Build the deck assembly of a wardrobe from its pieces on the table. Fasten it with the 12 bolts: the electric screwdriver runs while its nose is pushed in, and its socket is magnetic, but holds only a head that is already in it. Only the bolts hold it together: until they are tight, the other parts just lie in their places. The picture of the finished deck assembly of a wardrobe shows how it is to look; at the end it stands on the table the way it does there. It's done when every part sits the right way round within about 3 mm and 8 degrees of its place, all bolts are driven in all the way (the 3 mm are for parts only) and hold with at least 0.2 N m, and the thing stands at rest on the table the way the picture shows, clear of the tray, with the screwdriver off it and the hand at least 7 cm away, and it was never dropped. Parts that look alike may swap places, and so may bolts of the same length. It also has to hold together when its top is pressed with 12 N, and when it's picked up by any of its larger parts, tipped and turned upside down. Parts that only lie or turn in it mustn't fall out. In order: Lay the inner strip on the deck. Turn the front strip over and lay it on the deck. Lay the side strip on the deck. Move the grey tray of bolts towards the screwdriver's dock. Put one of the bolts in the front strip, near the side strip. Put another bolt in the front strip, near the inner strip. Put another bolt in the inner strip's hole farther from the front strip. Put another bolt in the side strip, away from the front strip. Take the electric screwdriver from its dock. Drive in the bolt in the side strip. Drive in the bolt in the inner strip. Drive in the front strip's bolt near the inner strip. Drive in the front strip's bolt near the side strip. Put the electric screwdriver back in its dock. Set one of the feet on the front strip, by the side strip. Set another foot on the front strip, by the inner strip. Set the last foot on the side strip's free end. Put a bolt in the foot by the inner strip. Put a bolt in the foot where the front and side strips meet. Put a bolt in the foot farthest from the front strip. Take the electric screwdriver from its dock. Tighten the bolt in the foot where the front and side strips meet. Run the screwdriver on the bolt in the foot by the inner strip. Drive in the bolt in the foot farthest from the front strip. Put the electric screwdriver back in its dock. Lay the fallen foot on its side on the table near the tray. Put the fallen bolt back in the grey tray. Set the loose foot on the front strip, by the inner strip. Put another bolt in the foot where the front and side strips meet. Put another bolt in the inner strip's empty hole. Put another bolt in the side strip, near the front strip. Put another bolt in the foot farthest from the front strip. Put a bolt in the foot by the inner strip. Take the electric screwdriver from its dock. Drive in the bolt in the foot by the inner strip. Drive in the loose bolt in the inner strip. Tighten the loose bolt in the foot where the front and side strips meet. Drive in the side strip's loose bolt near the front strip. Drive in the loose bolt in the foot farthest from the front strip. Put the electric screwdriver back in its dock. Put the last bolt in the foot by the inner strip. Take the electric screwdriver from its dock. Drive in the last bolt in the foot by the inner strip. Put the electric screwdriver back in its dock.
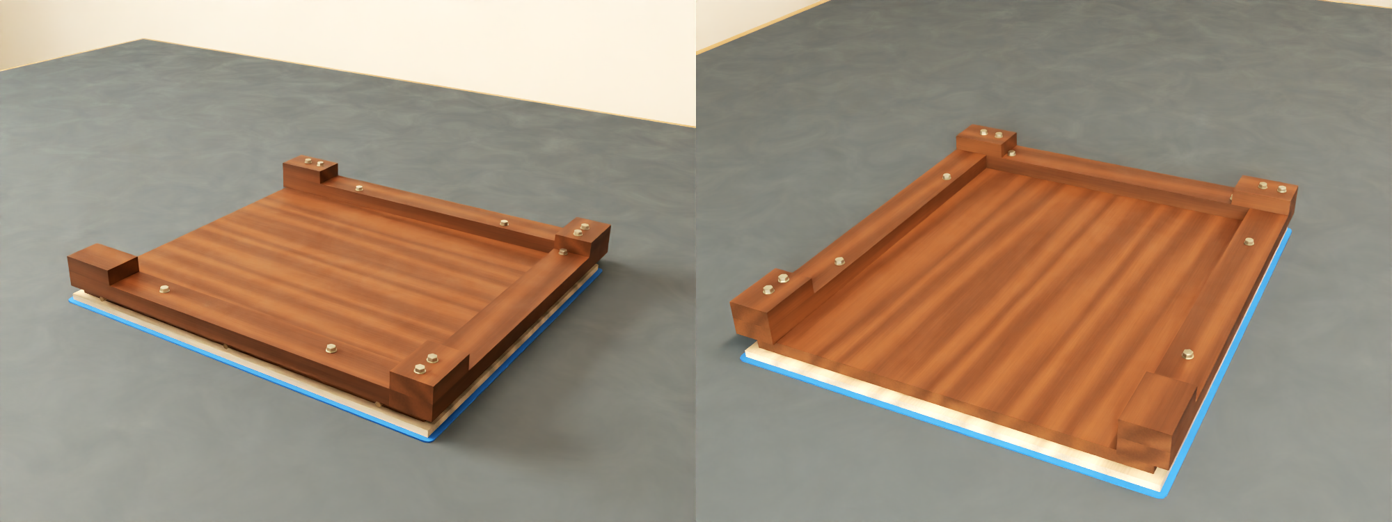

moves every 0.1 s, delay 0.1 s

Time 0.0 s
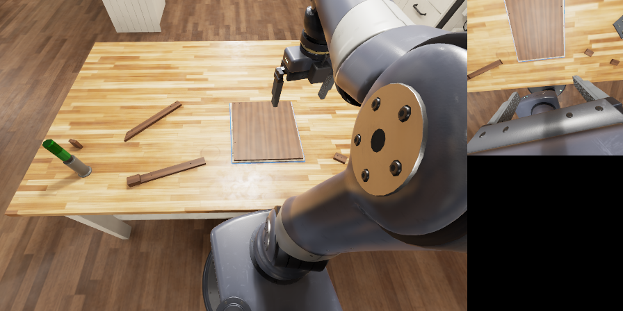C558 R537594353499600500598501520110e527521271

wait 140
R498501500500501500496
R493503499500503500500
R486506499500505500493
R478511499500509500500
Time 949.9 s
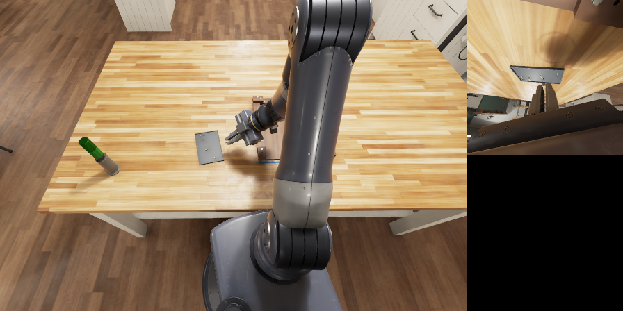C559 R499661365432574499537533413006e536542331

R549499523520489489500
R550500523519489488500
R551499524519489487500
R551499523518489487500
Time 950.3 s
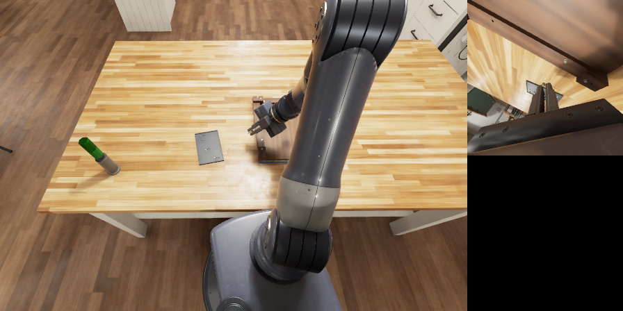C559 R523660377446583514559549436006e546539326

R552500523518489486500
R552500523517488484500
R549500523515489484500
R548501524514489483500
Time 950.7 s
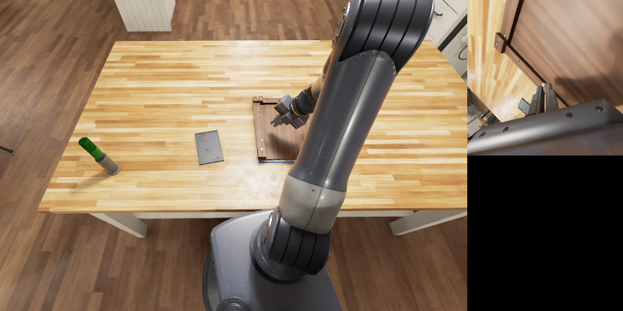C559 R543660386459588526577548458006e551539325

R549501523514488482500
R549500523513488481500
R550499522512489480500
R550500523511489480500
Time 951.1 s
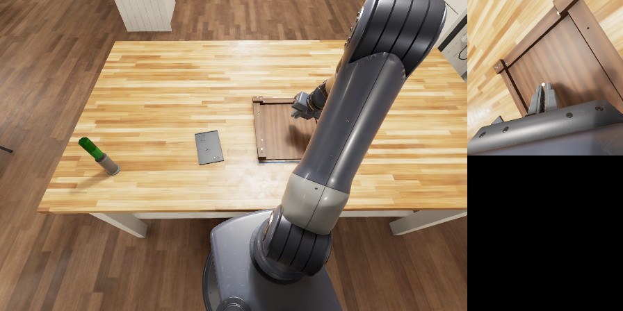C559 R565661397478589539593531482006e556541326

R548501523509489480500
R544504520507491481500
R538507517506493484500
R527509512505495489500
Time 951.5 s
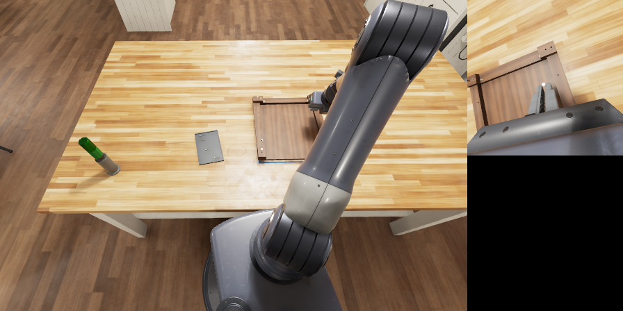C559 R585662406497588548600504499006e561545328

R517509507503496493500
R508507503501498496500
R501506500
hold
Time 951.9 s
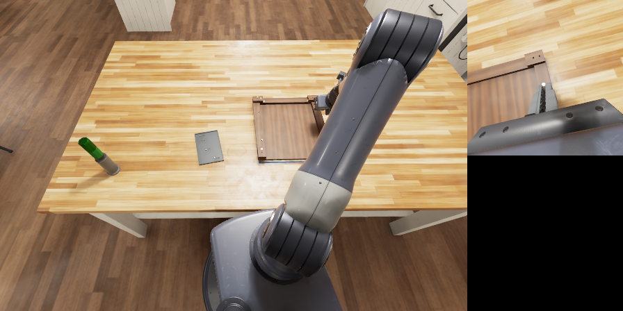C559 R592666409502586551600495504006e565550332

hold
hold
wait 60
R499501500501500500500
R499503500
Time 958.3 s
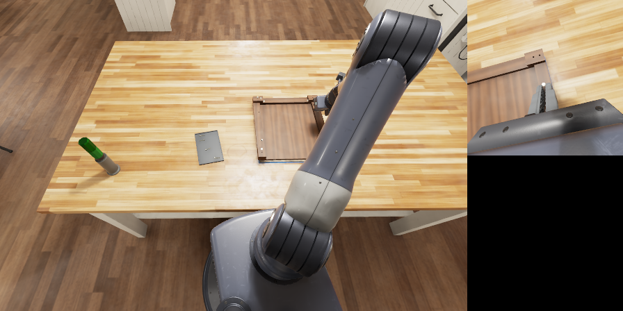C559 R591666409502586551600495504006e565550332

hold
R499501499
R499501499
hold
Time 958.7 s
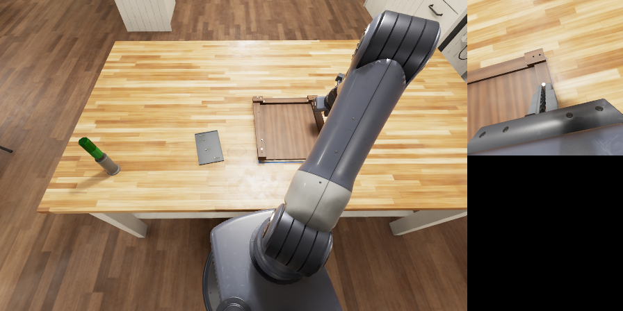C559 R591667409502586552600495504006e565551332

R500500500
R500501500
hold
R499501499
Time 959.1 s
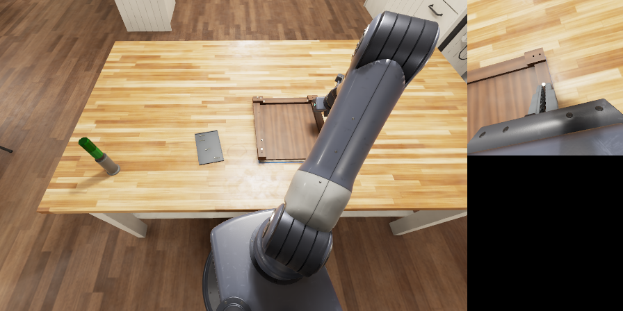C559 R591668409502586552600495504006e565551332

hold
hold
hold
hold
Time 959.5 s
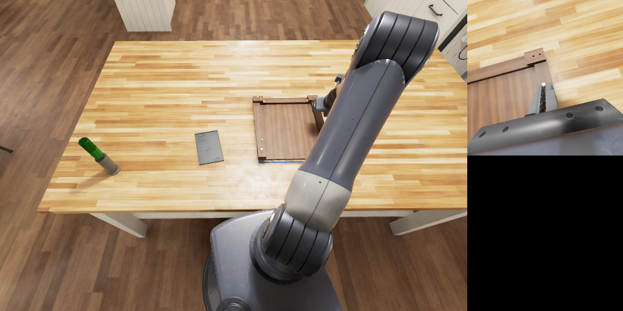C559 R591668409502585552600495504006e565551333

hold
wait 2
R500499500
R500498499
hold
